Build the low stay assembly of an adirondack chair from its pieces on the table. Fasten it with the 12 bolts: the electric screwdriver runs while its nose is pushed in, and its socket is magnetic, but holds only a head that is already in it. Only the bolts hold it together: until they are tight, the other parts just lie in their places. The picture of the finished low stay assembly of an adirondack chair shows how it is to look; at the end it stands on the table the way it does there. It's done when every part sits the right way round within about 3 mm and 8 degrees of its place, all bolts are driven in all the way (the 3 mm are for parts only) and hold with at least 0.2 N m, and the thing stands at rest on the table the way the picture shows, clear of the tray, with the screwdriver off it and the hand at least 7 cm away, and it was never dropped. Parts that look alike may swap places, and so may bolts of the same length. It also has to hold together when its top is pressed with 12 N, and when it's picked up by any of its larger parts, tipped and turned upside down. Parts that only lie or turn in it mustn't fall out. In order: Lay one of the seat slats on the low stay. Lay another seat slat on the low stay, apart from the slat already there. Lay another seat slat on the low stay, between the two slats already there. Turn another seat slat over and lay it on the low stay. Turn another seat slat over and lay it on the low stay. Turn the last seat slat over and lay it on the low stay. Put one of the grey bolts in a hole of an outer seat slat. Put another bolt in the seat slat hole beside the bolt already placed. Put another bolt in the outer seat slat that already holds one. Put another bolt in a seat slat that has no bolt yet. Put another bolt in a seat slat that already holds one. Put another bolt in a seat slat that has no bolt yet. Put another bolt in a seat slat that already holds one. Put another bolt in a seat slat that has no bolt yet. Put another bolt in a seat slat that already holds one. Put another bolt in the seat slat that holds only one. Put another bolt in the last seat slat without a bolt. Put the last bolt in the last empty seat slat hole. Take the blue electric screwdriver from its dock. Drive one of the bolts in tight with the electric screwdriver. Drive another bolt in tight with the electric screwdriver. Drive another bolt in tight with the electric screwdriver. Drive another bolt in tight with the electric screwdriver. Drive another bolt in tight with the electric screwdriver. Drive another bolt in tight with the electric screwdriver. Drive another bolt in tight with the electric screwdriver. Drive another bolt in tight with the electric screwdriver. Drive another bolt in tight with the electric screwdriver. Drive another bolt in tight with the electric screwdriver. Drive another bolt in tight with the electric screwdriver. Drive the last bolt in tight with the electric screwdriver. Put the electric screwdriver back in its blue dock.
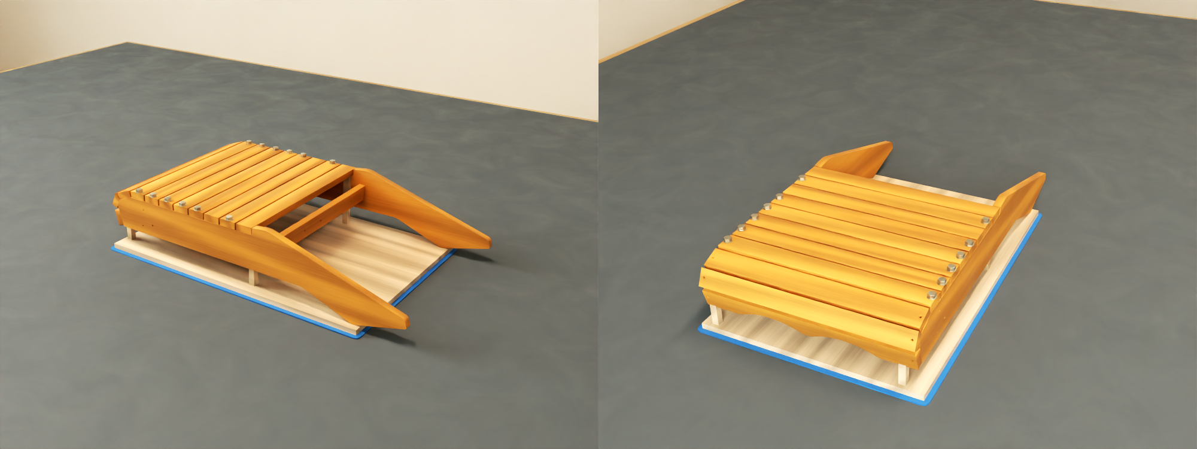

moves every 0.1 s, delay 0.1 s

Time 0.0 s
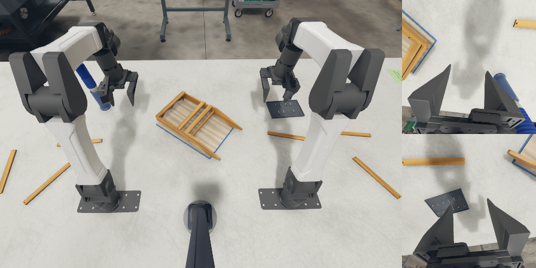C557 R570630370499600498400499499075 L424632367502600499400502498075

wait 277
L496492499502500499469
L487473496507500497500
L477454492512501495500
L465435485517503494500
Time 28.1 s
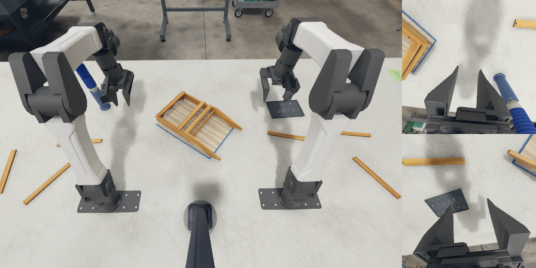C557 R570630370499600498400499499075 L423632367502600499400502497044

L455425479521505494500
L447427474522509495500
L441444472519514495500
L435472474512518495500
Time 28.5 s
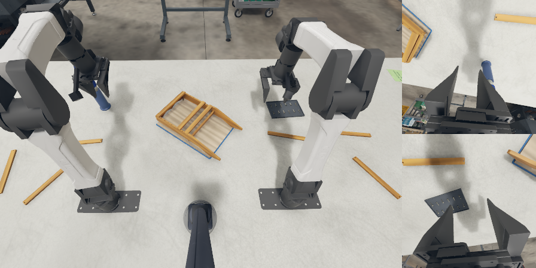C557 R570630370499600498400499499075 L409614363505598518400506497044

L429496479506519496500
L426512484504518498500
L425520487
L424526488502512501500
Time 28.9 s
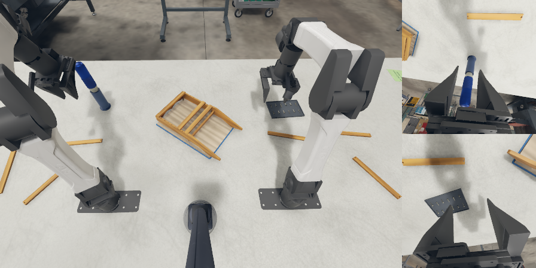C557 R570630370499600498400499499075 L388611355508597524400507505044

L423527486501508502500
L421525481499504505500
L421523476498501506500
L423524471496499506500
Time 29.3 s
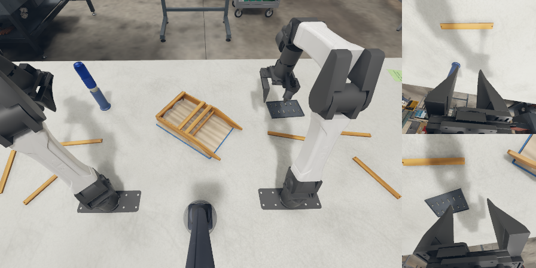C557 R570630370499600498400499499075 L365620348509597521401508506044

L426526464495497506500
L430529456493495506500
L433530450492493506500
L437529446491491506500
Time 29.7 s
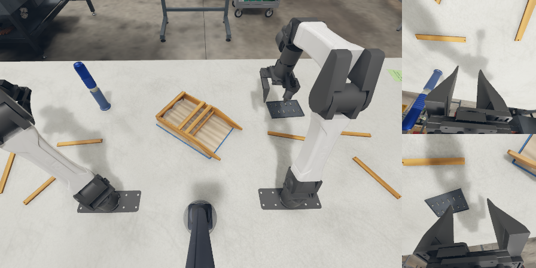C557 R570630370499600498400499499075 L347627336505599516400505499044

L440528443490490506500
L444527440490489506500
L447527437489489505500
L451529436489489504500
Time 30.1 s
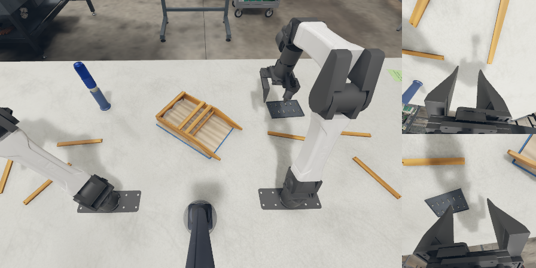C557 R570630370499600498400499499075 L334634319502600508401503486044

L457534441489490503500
L467544453491493503500
L479549469494496502500
L490545485498498501500
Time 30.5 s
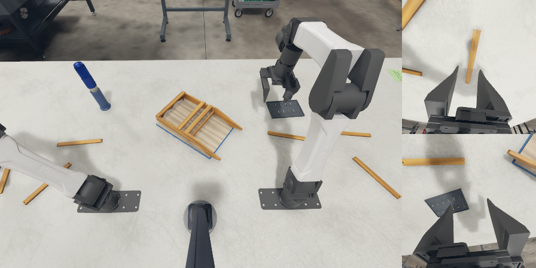C557 R570630370499600498400499499075 L325642305500600501403500476044

L499538496
L499524502501500500500
L498511504501501501500
L498503504
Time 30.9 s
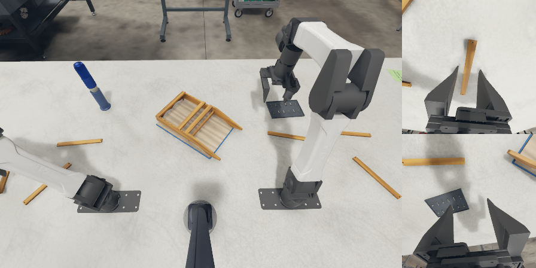C557 R570630370499600498400499499075 L325650303500600500403500474044

L499501503
L500500502
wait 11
L502507503498499499489
L505519504493495498500
L506526505492494498500
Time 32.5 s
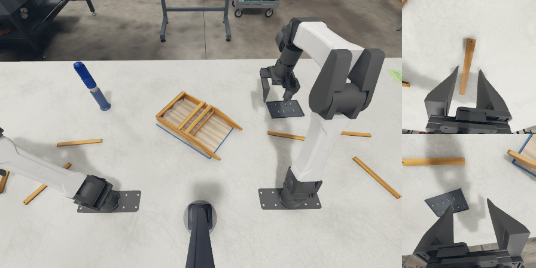C557 R570630370499600498400499499075 L324650303506600500403506478033

L506528505
L505527502495497498500
L503522498498498498500
L500512496
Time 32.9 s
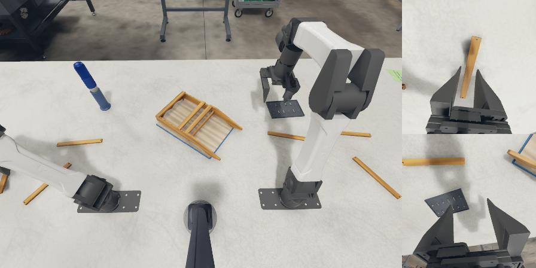C557 R570630370499600498400499499075 L326654305500600496404499472033

L497503497500499501500
L497499498
hold
hold
hold
L498499498500500501500
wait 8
L496496494499498501500
L494491488497495502500
L495492490497496502500
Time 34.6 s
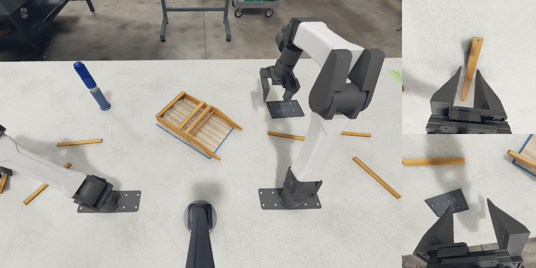C557 R570630370499600498400499499075 L326654304500600496404499471033

L496496495499498501500
L498498500500500501500
hold
L499499502
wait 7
L499499501500500501477
